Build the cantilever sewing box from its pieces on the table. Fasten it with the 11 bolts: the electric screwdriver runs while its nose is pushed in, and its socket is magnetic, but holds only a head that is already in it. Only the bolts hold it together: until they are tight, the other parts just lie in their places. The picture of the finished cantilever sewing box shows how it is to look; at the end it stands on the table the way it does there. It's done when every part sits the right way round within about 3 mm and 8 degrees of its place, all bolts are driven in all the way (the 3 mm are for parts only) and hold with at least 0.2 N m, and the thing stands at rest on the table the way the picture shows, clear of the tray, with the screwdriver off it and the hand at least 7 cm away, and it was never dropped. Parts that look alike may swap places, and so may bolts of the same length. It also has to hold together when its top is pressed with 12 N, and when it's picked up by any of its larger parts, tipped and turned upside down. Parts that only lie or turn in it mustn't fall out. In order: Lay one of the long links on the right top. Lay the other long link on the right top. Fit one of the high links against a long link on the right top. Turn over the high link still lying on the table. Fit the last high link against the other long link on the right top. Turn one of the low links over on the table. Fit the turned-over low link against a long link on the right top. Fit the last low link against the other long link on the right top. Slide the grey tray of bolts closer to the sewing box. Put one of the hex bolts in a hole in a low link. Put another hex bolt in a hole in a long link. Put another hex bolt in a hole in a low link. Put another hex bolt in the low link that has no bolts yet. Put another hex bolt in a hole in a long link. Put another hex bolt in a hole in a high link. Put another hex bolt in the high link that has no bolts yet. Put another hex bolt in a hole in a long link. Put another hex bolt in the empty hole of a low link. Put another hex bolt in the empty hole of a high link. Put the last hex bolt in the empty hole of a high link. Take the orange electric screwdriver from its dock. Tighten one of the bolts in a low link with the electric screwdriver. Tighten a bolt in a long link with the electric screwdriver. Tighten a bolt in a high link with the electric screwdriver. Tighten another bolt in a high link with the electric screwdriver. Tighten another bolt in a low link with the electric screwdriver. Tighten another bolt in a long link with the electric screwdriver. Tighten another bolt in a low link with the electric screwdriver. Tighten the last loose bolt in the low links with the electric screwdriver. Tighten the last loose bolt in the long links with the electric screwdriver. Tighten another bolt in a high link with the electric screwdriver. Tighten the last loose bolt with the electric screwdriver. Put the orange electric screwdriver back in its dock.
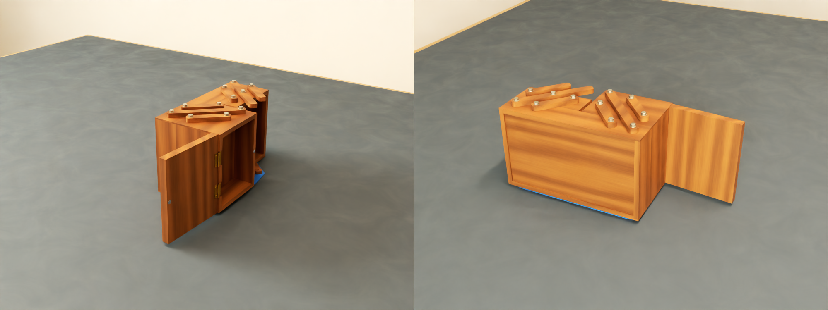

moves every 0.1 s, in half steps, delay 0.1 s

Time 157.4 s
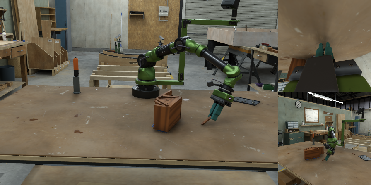C514 R591606557465593487537501407011e560526616

R506514502510500471500
R506514502510500471500
R504512501512500472500
R503514502512500472500
R502512501511500476500
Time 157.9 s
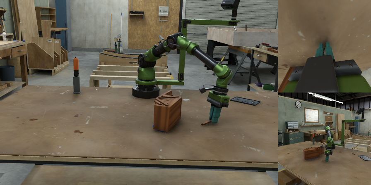C514 R592609557488599496537501407011e551523612

R502508501508500481500
R502506501
hold
hold
hold
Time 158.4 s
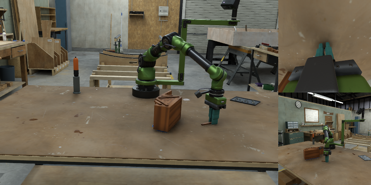C514 R592611557499600500537501407011e545522609

hold
hold
hold
R500500500500500500508
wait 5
R498496499500504500500
R497486498500516500500
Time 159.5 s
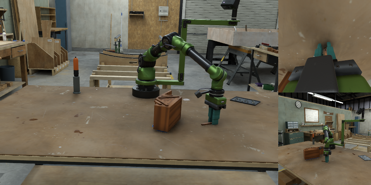C514 R592611557499600500537501407019e545522609

R495480497500530500540
R492484497500544500540
R489492495500556500540
R489498495500560500529
R489498495500562500500
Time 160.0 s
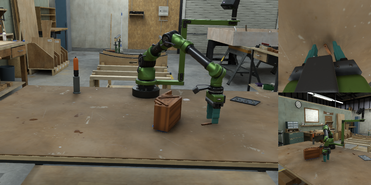C514 R590608557499600501506501400061e545520611

R489498495500562500500
R489500495500562500500
R488500497500562500500
R488500497500562500500e494496501
R486500495500562500500
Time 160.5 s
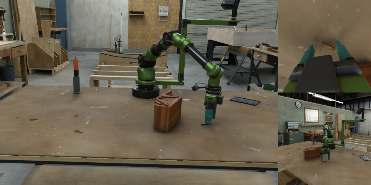C514 R587608555499600501446500416076e546518612

R487502494500562500500
R489500495500558500500
R491500496500552500500
R492500497500542500500
R497500498500528500500
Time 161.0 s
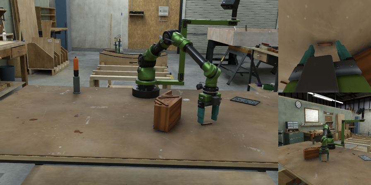C514 R585608554500600501413500451076e546518612

R498500499500512500500
hold
R498500499500500500500
hold
hold
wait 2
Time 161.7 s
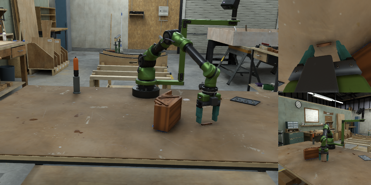C514 R584608554500600501407500463076e546518613

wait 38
R503502499500500500491
R505506496500498500500
R506512494
R505514496500498500500
R501514498
R500512500
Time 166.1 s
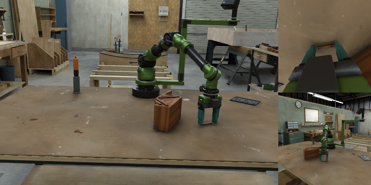C514 R586610553500600501408500462067e547520612

R500510500
hold
hold
R500504500500500500460
R500504500500500500460
R500504500500500500460
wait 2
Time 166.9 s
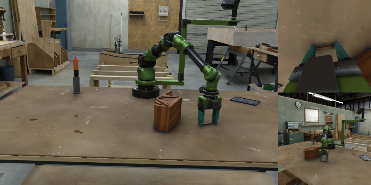C514 R586611553500600501408501461057e547521611

R499504502500500500490
R499504502500500500490
R499504502502500501490
hold
R499504502500500500500
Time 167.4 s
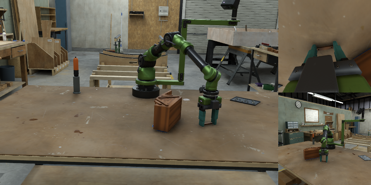C514 R586611553500600501408500461057e547521611

hold
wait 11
R499498502
R499492502
R498478499
R496462499
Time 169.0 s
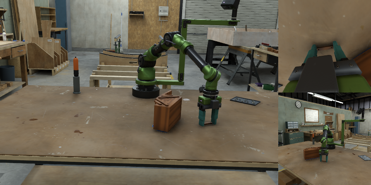C514 R586611553500600501408500461057e547520612

R490442500
R482428502
R476416500500502500500
R470406501
R463402501502502501500
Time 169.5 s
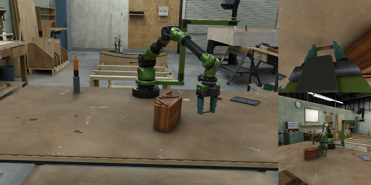C514 R582595553500600500408500462057e544512616

R454406503502504501500
R436428505500506500500
R416458506500506500500
R402484506500506500500
R399498507500506500500
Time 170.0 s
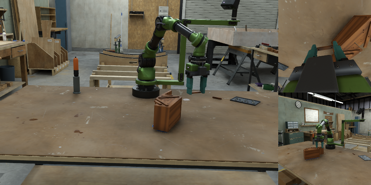C514 R567574554501600500406501466057e535501623

R409508506500506500500
R422514505502506501500
R446522505
R469528503500502500500
R487524501
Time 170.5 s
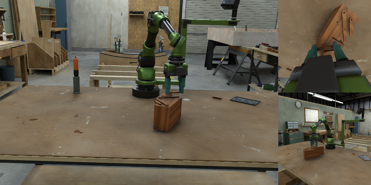C514 R544577556501600501405501470057e525496627

hold
hold
hold
hold
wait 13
R500504500
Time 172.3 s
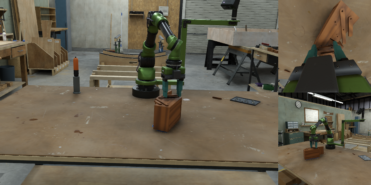C514 R543579556501600500404501471057e525496626

R500508500
R500510500
R500508500
R500506500
R500506500
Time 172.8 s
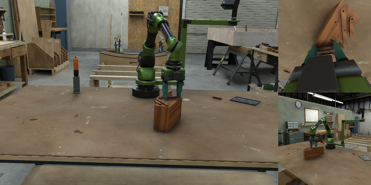C514 R543581556501600500404501471057e525496626

hold
R500504500
R500504500
R500504500
R500504500
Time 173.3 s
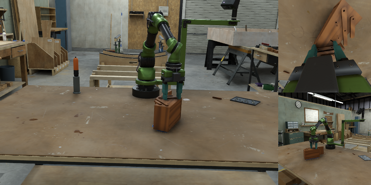C514 R543582556501600500404501471057e525496626

R500504500
hold
R500504500
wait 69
R500504500500500500500
hold
hold
hold
hold
hold
hold
hold
hold
hold
R500502500
R500500500500500500515
R500500500500500500507
hold
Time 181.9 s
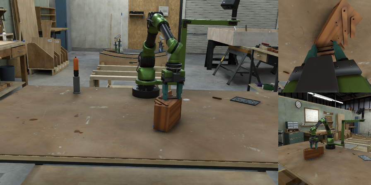C514 R543583556500600500404500471057e525497625

hold
hold
hold
R500496500
R500488500
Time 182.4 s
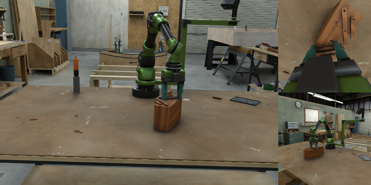C514 R543583556500600500404500471064e525497625

R502480501500498500500
R508472506500496500500
R523470516498488499521
R544478532498478499500
R562488547498468499500
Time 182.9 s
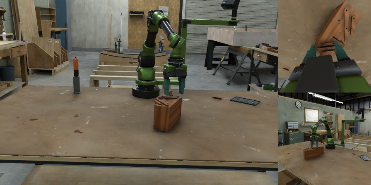C514 R547577558501600500406501465064e525495628

R574492555498460499500
R578494563498458499500
R574494572498456499500
R570494579498454499500
R565494582499454497500
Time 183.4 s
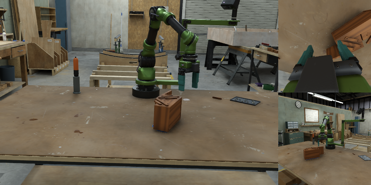C514 R566575575502600498426500433085e528489637

R563496586499454497500
R564498584499452497500
R565500582499450497500
R567500579499448497500
R569500580499448497500
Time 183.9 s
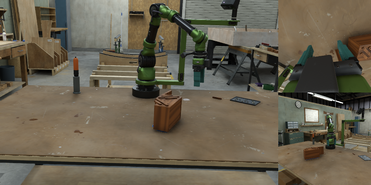C514 R583574597505600499463501407085e529485647

R571500581499448497500
R571502581501446496500
R571502581501446496500
R568506582501448496500
R565510582501448496500
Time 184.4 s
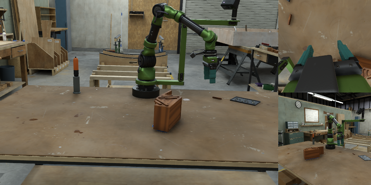C514 R601574619508600502512501401085e533485650

R559518584502448497500
R557530584502450497500
R551542582502454497500
R541554578502458497500
R533564576501460498500
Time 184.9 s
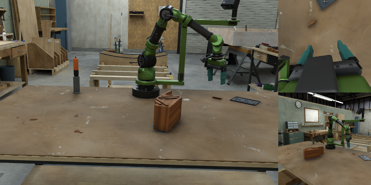C514 R616582641509599507555501416085e542488647

R527570571501464498500
R523568562501468498500
R520560549502474497500
R514552536501482498500
R507542522501490498500
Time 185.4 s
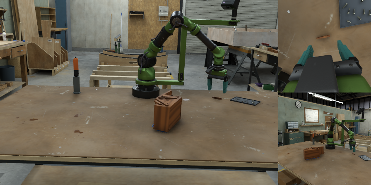C514 R622600657508599511577501436085e555496643

R504530512501494498500
R502516504
hold
hold
hold
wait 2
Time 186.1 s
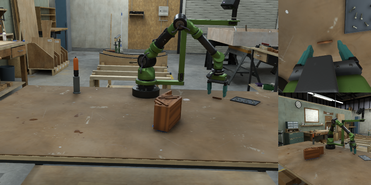C514 R623605659508599511579501439085e559500643

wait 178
R500500500500500500460
R498502496495500504460
R493504488489500509460
R492510487485500512460
R492518487486500510460
R494522491490500508500e517514500
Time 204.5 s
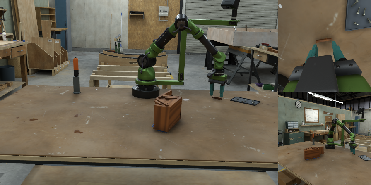C514 R622607657502600503579501439043e561500645

R498520496
R500514500e508512488
R502506501
R502500504e501506488
R504498505
